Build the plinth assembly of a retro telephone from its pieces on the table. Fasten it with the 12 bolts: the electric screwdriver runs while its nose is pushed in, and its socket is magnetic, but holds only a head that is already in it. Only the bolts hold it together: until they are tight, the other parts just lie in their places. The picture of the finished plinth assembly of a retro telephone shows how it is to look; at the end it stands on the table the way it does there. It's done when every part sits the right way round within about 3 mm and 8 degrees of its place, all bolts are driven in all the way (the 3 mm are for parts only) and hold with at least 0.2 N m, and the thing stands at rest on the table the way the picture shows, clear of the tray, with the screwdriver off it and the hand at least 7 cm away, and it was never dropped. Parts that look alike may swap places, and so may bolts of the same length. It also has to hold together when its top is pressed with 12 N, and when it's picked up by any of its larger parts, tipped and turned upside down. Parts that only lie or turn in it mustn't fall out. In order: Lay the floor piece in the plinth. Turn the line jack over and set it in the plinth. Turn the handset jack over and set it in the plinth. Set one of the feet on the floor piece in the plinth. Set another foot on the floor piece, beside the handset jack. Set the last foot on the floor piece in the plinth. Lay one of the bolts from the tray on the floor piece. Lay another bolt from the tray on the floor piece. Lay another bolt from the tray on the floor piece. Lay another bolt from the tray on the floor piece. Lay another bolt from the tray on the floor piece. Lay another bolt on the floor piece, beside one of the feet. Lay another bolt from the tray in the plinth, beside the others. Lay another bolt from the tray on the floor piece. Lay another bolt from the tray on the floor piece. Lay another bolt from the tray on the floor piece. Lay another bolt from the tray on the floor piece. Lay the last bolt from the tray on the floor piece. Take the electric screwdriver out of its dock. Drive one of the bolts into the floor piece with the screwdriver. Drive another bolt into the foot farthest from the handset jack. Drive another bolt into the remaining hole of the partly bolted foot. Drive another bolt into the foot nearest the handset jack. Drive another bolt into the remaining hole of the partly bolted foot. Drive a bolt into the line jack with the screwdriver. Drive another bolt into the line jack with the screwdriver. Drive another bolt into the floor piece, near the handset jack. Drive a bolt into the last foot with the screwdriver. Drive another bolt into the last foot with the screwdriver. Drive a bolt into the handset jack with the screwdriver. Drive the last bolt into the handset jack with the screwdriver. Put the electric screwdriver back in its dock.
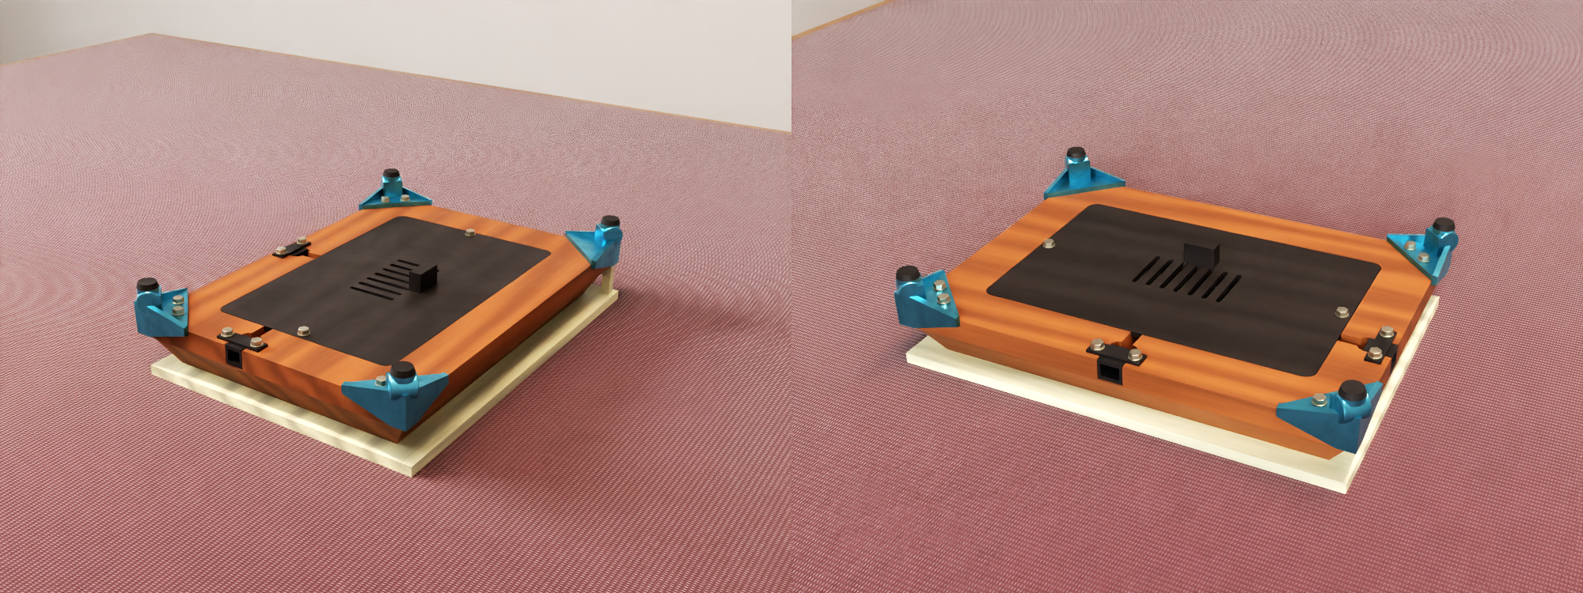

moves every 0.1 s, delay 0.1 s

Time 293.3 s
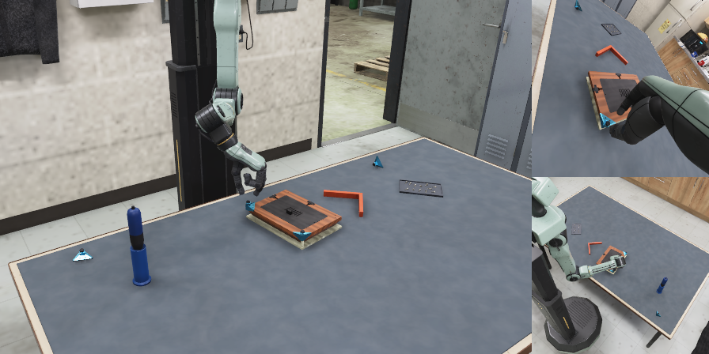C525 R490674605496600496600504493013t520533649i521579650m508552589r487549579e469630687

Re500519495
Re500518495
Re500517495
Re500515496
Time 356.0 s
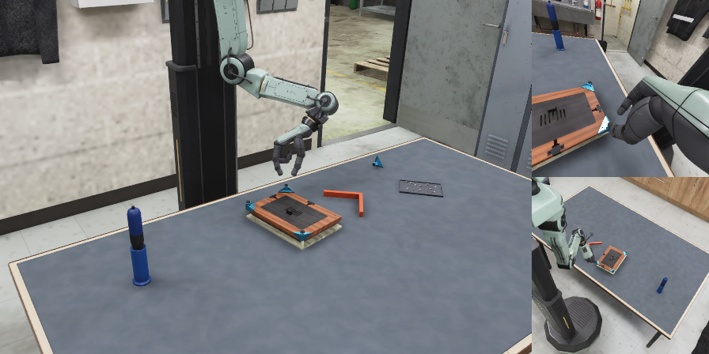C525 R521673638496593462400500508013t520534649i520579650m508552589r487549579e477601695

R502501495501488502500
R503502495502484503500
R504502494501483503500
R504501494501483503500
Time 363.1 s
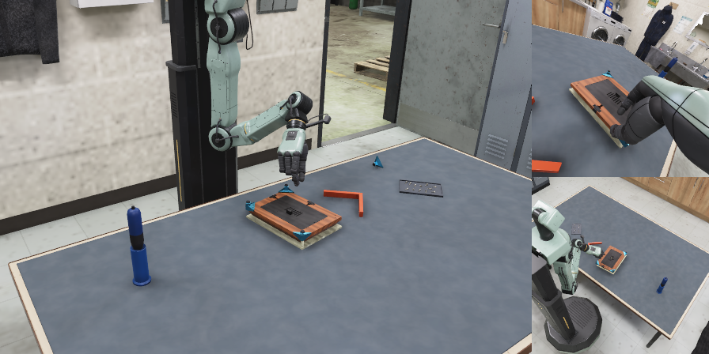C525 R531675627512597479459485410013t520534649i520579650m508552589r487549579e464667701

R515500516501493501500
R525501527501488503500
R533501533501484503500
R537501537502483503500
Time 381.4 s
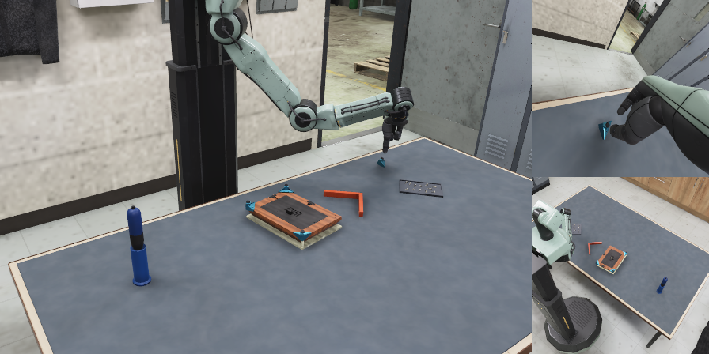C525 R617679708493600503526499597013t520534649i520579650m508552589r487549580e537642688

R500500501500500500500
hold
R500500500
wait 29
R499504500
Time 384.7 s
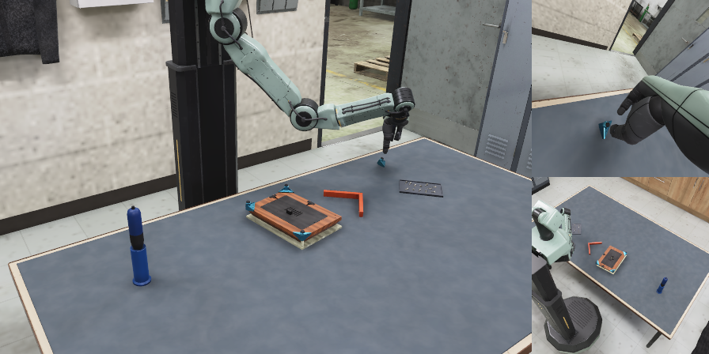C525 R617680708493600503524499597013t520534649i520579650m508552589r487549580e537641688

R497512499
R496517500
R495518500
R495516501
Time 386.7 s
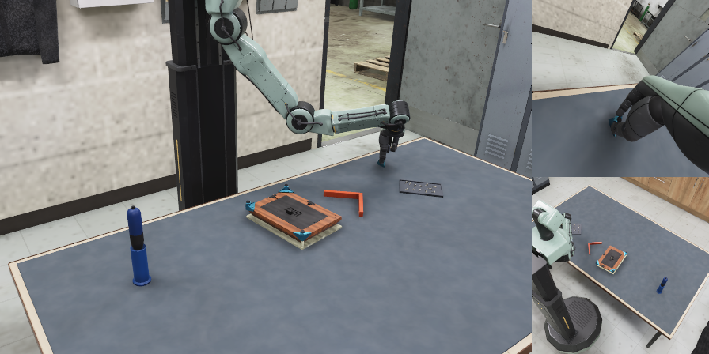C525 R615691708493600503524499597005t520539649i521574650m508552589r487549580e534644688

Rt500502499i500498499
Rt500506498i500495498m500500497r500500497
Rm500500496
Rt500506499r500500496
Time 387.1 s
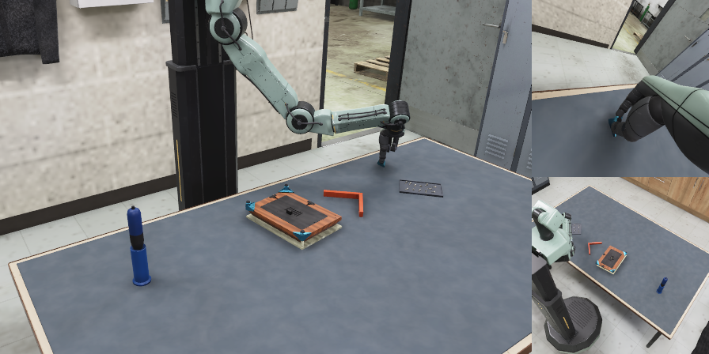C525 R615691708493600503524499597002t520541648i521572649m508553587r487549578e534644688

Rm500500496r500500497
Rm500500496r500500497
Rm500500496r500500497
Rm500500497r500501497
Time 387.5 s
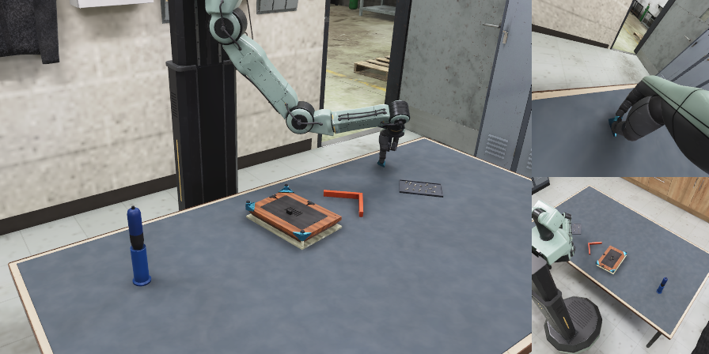C525 R615691708493600503524499597002t519541648i521572649m508553582r487549574e534644688

hold
Rm500500498r500501498
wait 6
Rt500503499i500498499
Rt500501500i500499500
Rt500499500i500501500
hold
Rt500499500i500501500
Rt500499500i500502500
Rt500495500i499505500
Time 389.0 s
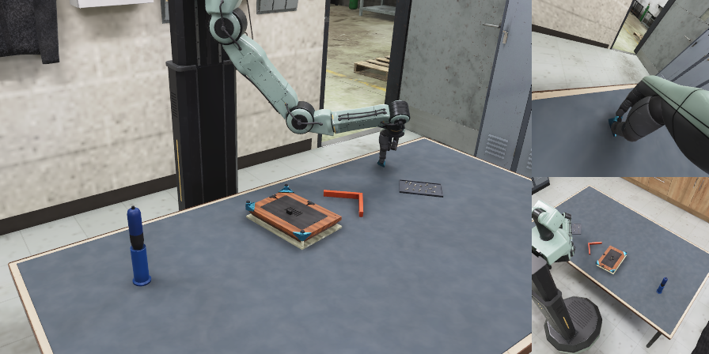C525 R615691708493600503524499597004t519540649i521573649m508553579r487550570e534644688

Rt500491500i499508500m500500502r500499504
Ri499506501m500501505r500499506
Rt500496500i499502501m500500505r500499507
R500497499t501500500m500501505r500499505
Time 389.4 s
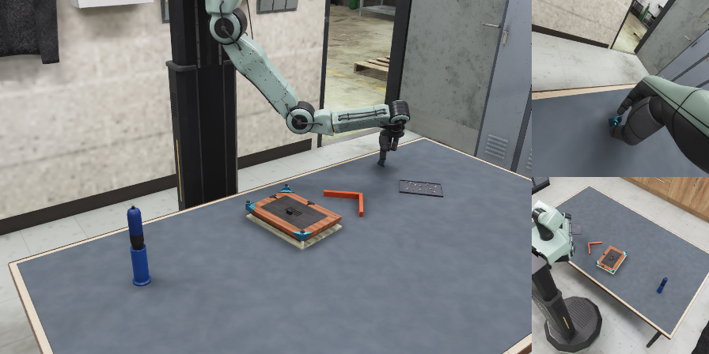C525 R615691708493600503524499597017t519532649i520581650m508553583r487549575e534644688

R500492499t500501500m500500503
R500487500m500500503r500500502
R500484501
R500483501m500500502
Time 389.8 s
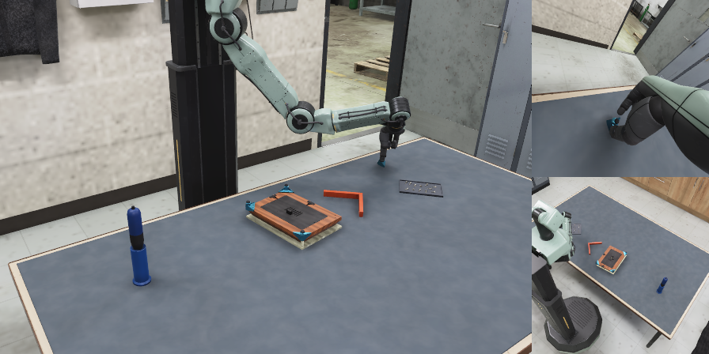C525 R615687708493600503524499597015t519532649i520580651m508553587r487548579e534644688

R501484500m500500502
R501488499
hold
hold
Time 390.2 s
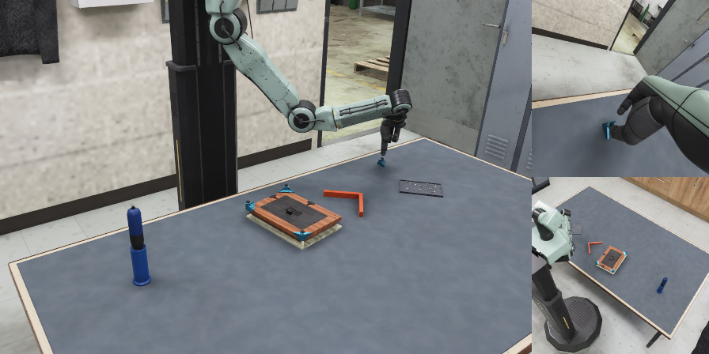C525 R616681708493600503524499597015t519532649i520580650m508553589r487548580e535643688

R500500500
hold
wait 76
R500505500
R500515500499501500500
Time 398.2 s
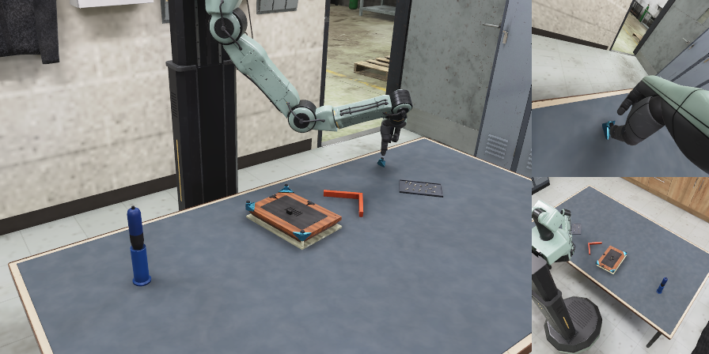C525 R616681708493600503524499597015t519532649i520580650m508553589r487548580e535643688

R499519500
R499515500500501500500
R500511500
R499509500
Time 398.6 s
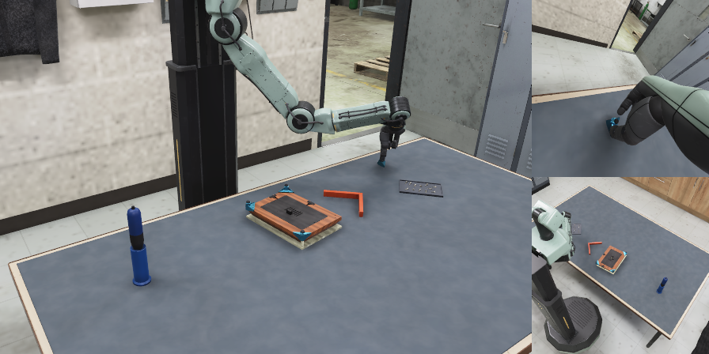C525 R616688708493600502526500597015t519532649i520580650m508553589r487548580e534644688

R499507500
hold
hold
hold
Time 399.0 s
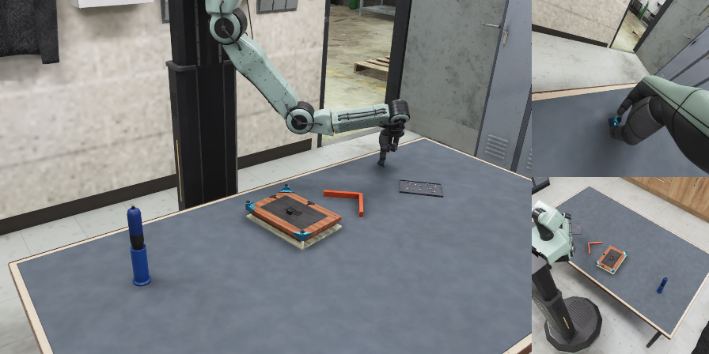C525 R615691708493600502526500597015t519532649i520580650m508553589r487548580e533644688

hold
Ri500497500
Rt500504500i501494500
Rt500505500i501493500
Ri501493500
Rt500504500i501493500
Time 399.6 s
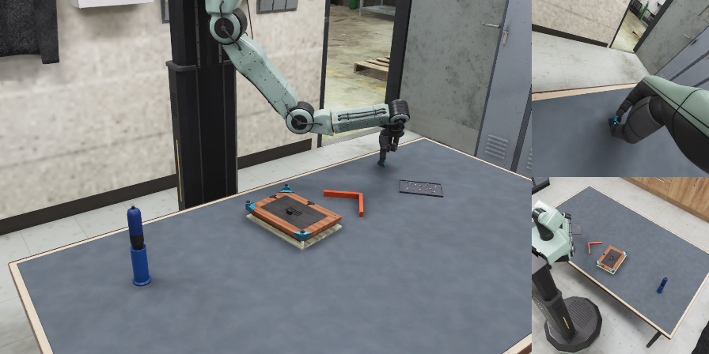C525 R615691708493600502526500597008t519536649i521574651m508553589r487548580e533644688

Rt500504500i500499499
Rt500504500
Rt500501500i500495499
Rt500505498i501490498m500499498r500500498
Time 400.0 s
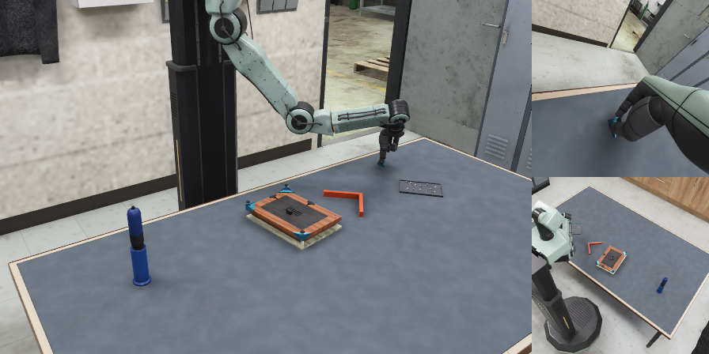C525 R615691708493600502526500597004t520539649i521572650m508553589r487548580e533644688

Rt501506498i502489498m500500496r500500496
Rt501507498i501492498m500500496
Rt501508498m500500496r500500496
Rm500500496r500500497
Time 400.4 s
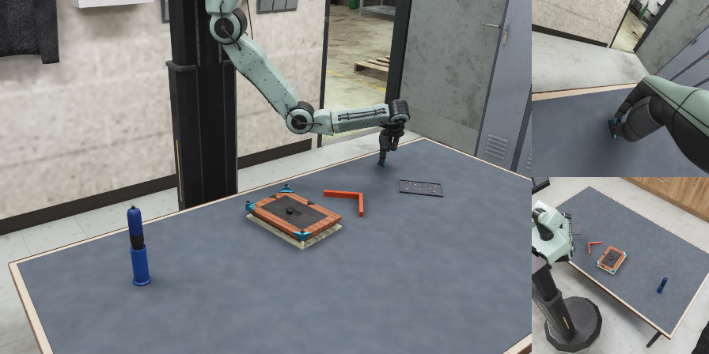C525 R615691708493600502526500597002t519539649i522567650m508553585r487549576e533644688

Rm500500496r500500497
Rm500500496r500501497
Rm500500496r500501497
Rm500500497r500501497
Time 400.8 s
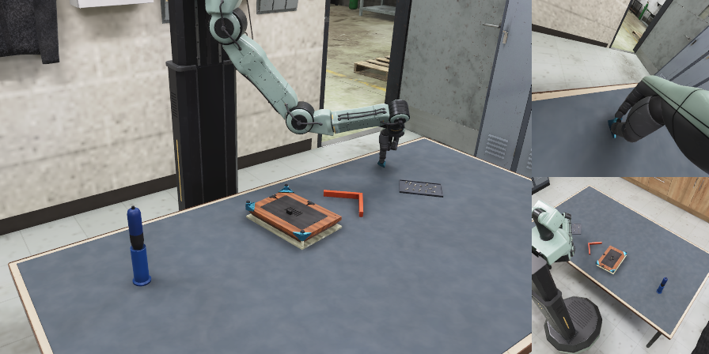C525 R615691708493600502526499597002t519539649i522567650m508553580r487549572e533644688

Rm500501497r500501497
hold
Rr499501498
Rr499501499
hold
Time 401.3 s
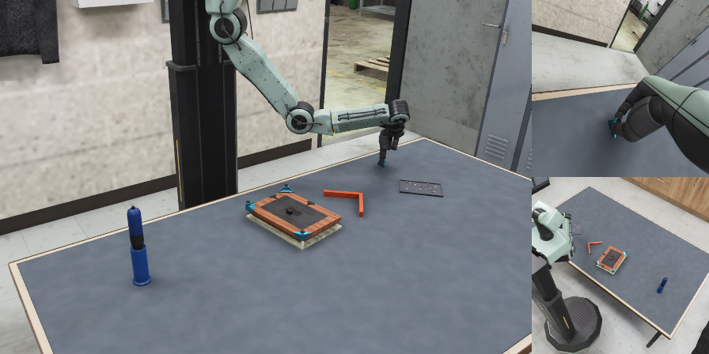C525 R615691708493600502526499597003t519539649i522567650m508554576r486551567e533644688

Rr500501500
hold
hold
hold
Rt502508498
hold
hold
hold
Rt501508498
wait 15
Rt502508498
hold
hold
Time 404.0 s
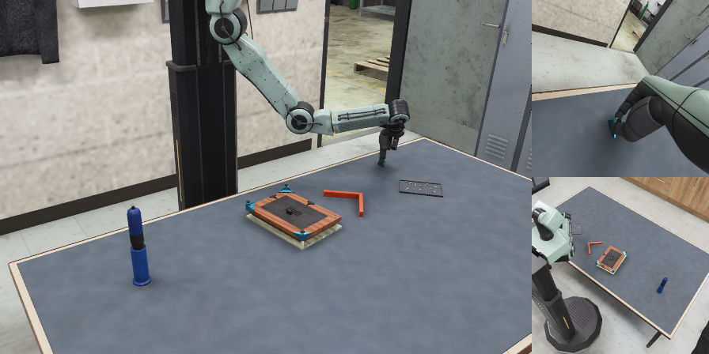C525 R615691708493600502526500597003t520539649i522567650m508554576r486552567e533644688

hold
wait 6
Ri501492498
R500499500
R500496500t501507498
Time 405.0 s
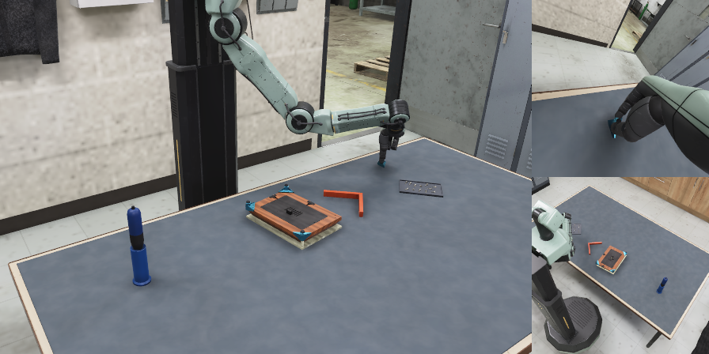C525 R615691708493600502526499597003t520539649i522567651m508554576r486552567e533644688

R500494500
hold
R500498500
hold
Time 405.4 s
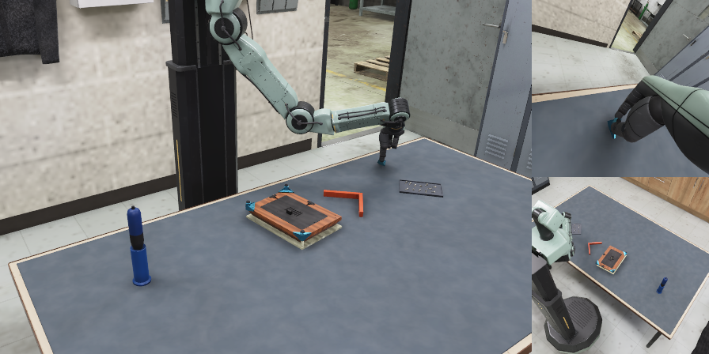C525 R615689708493600502526500597003t520539648i522567651m508554576r486552567e534644688

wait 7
Ri501492497
hold
hold
hold
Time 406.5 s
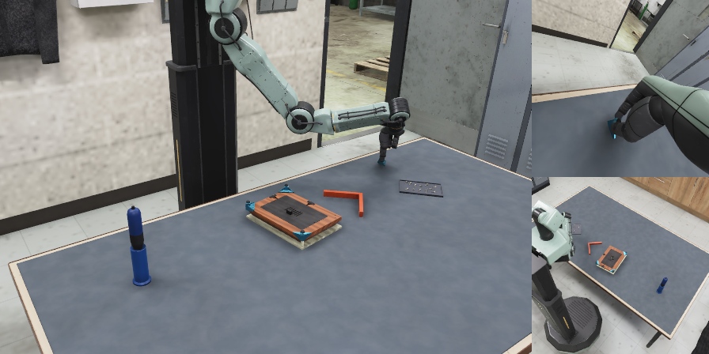C525 R615689708493600502526500597003t520539648i522567650m508554576r486552567e534644688

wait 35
R500497500
R500493500
R500489499500501500500
R499485497500502500500
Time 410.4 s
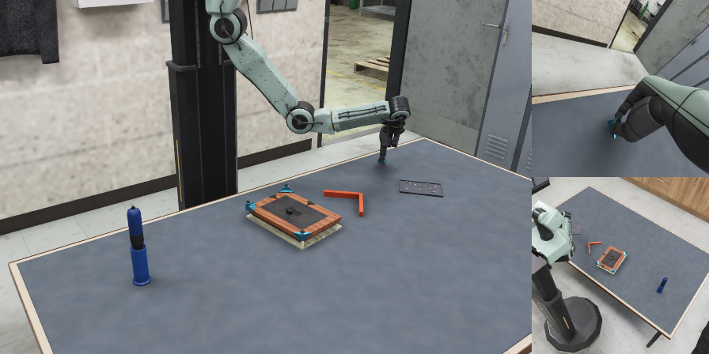C525 R615687708493600502526500597003t520539648i522567650m508554576r486552567e534644688

R496483492499506500500
R493483484497511500500
R490485477497515500500
R490488474497517500500
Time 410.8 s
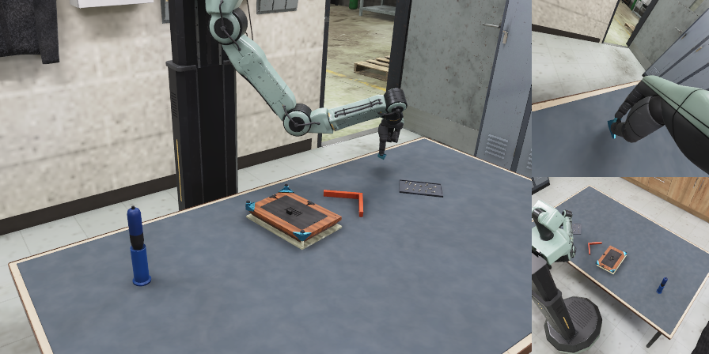C525 R613680703494600500538502593003t520539648i522567650m508554576r486552567e531646687

R490491473496518501500
R491493473496518501500
R491494475496517500500
R489494475495517500500
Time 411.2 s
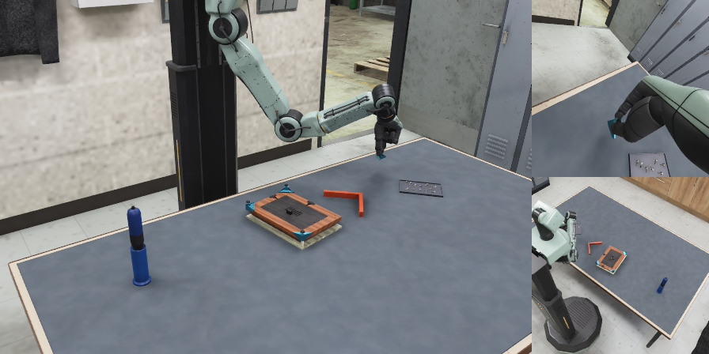C525 R609676691493600497562506579003t520539648i522567650m508554576r486552567e524651685

R488495475495518501500
R488496475496518501500
R488496475496518500500
R488496475496517500500
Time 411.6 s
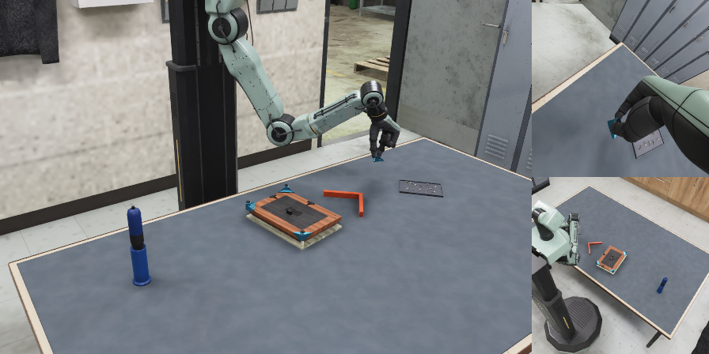C525 R604674680491599493581511558003t520539648i522567650m508554576r486552567e517654684

R488497474496517500500
R489497474495518500500
R489497474495518501500
R489497475496517501500
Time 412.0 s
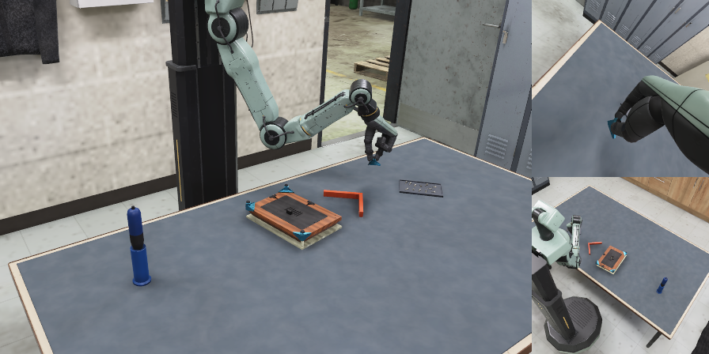C525 R599673669489599490593513533003t520539648i522567650m508554576r486552567e512657683

R488498475496517500500
R488499475495518500500
R489498475495518501500
R490498475496517501500
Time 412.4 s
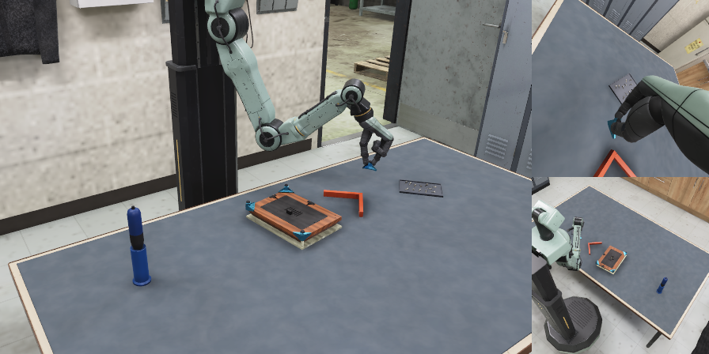C525 R594672657486598488599515506003t520539648i522567650m508554576r486552567e508659683

R490498475496517500500
R489498474495518500500
R489498474495518500500
R490498475495518500500
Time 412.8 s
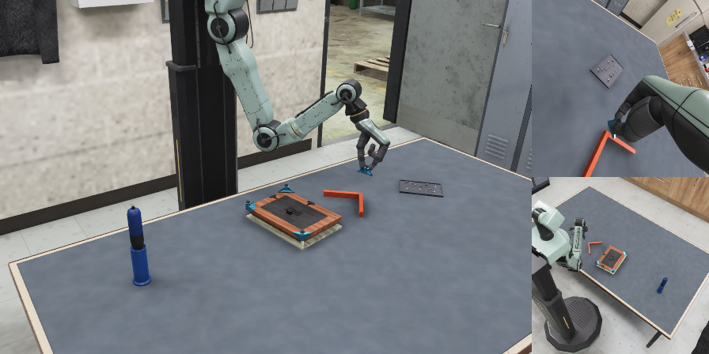C525 R589671646483598487597514478003t520539648i522567650m508554576r486552567e506660682

R490498475495518501500
R490499475496517501500
R490500474496517500500
R489500475495518500500
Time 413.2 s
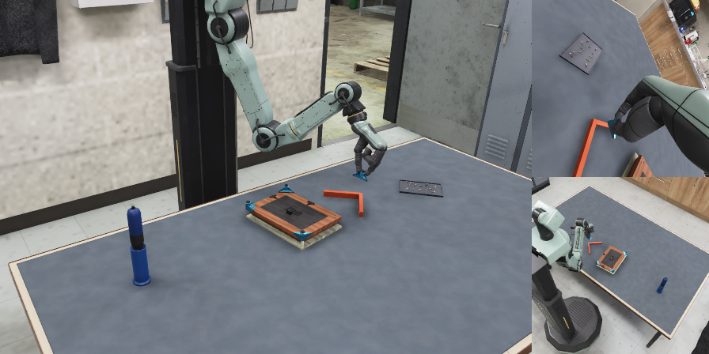C525 R585670635478597486587513452003t520539648i522567650m508554576r486552567e505660681

R489500476495518500500
R488500475496517500500
R488501474496517501500
R488501475495518501500
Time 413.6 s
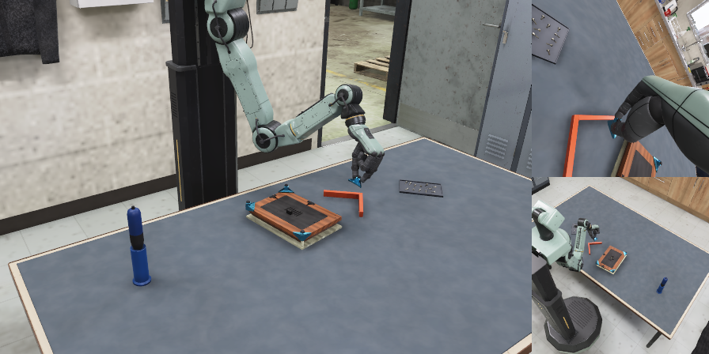C525 R580671623475596487571509430003t520539648i522567650m508554576r486552567e505659680

R488501475495518500500
R488501475496518500500
R489500475496518500500
R490500475495517501500
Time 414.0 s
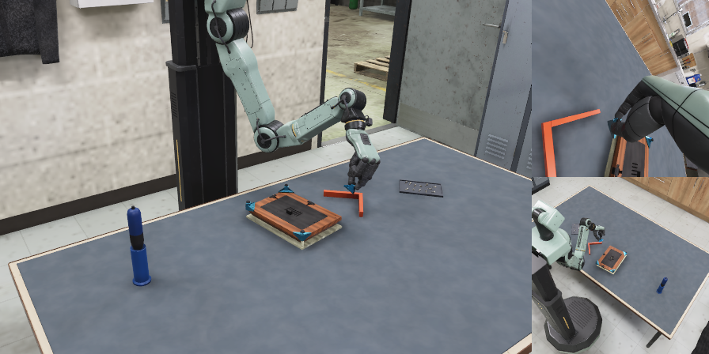C525 R574671612472595489548505413003t520539648i522567650m508554576r486552567e507658677

R490501475495517501500
R489502474496518500500
R489502475496518500500
R489502476496517500500
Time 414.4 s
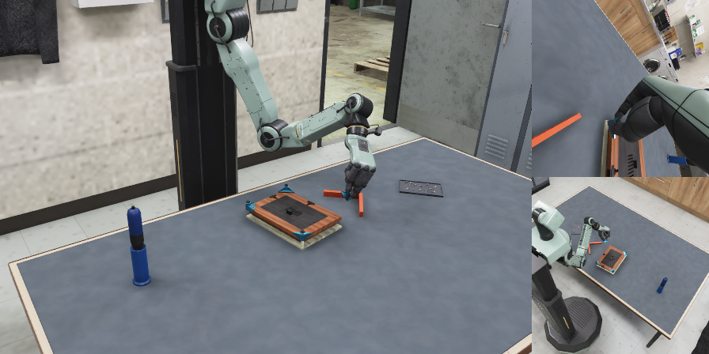C525 R569672600469595492523499403003t520539648i522567650m508554576r486552567e510656673

R490503479496515500500
R493505484497512501500
R496504490498507501500
R498502496498503500500
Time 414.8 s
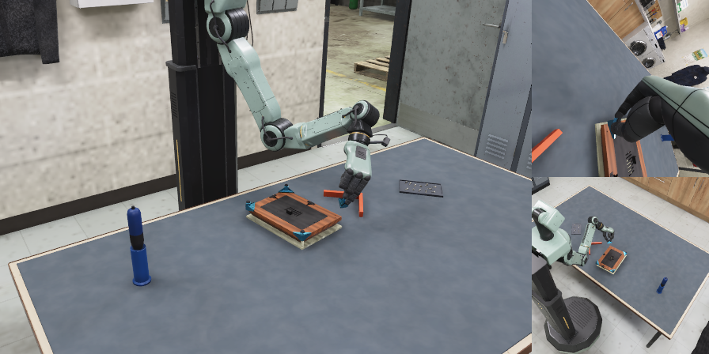C525 R566674592467594494502495400003t520539648i522567650m508554576r486552567e513653669

hold
hold
hold
hold
hold
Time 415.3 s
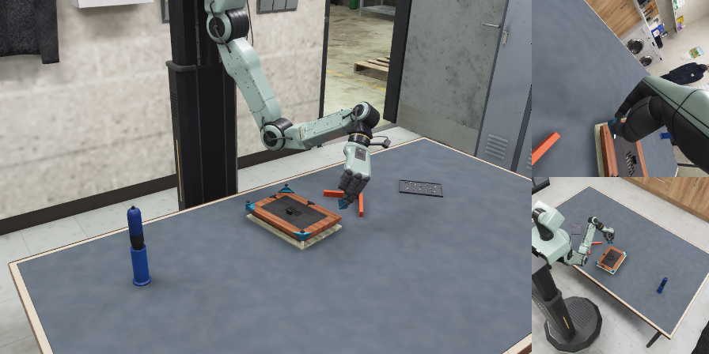C525 R565674591467594494501493400003t520539648i522567650m508554576r486552567e513653669

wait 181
Rt500507498
hold
hold
hold
hold
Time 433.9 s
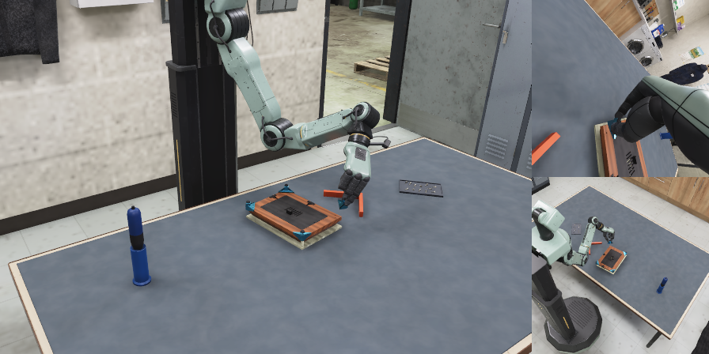C525 R565674591467594493501493400003t520538648i522567650m508554576r486552567e513653669

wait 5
Rt501507499
hold
Rt501508498
hold
Rt501507498
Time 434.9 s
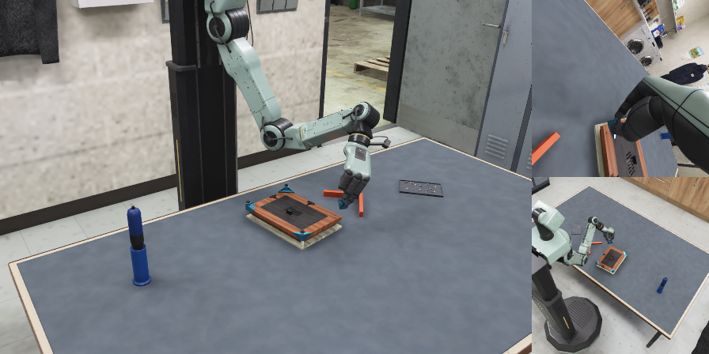C525 R565674591467594494501493400003t520538649i522566650m508554576r486552567e513653669

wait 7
Ri501493498
Rt502507498
Rt502508498
hold
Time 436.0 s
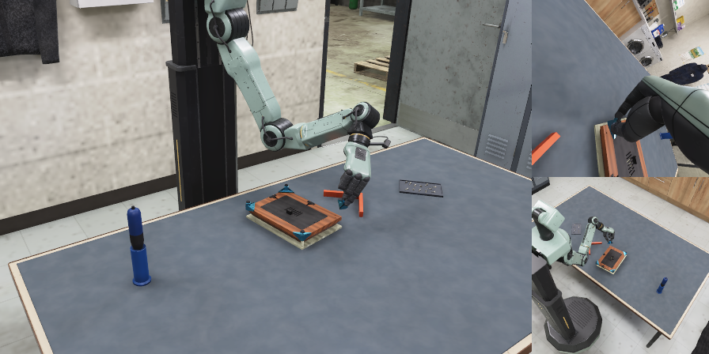C525 R565674591467594494501493400003t520539649i522567650m508554576r486552567e513653669

hold
hold
Rt501507498
hold
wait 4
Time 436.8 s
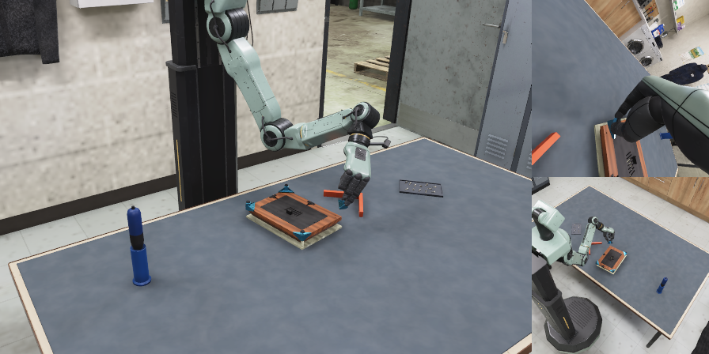C525 R565674591467594494501493400003t520539648i522567650m508554576r486552567e513653669

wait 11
Rt500507498
hold
hold
hold
hold
Rt501507498
hold
hold
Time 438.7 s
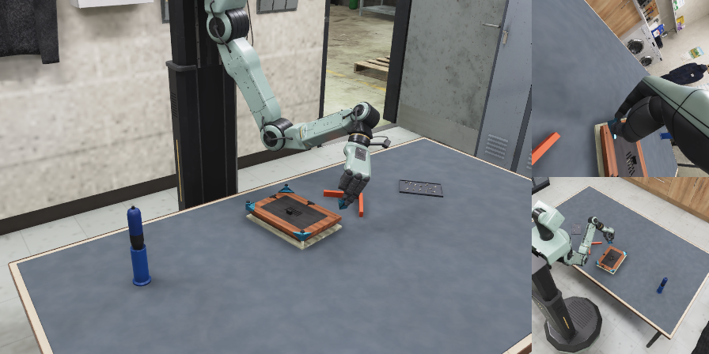C525 R565674591467594494501493400003t520539648i522567650m508554576r486552567e513653669

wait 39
Rt502507498
hold
hold
hold
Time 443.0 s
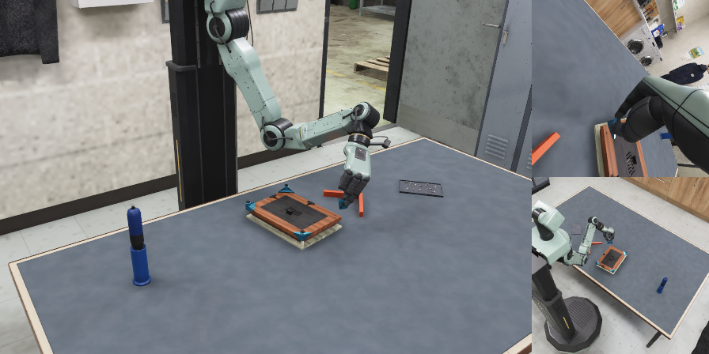C525 R565674591467594493501493400003t520539648i522567650m508554576r486552567e513653669

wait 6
Rt500507498
hold
hold
hold
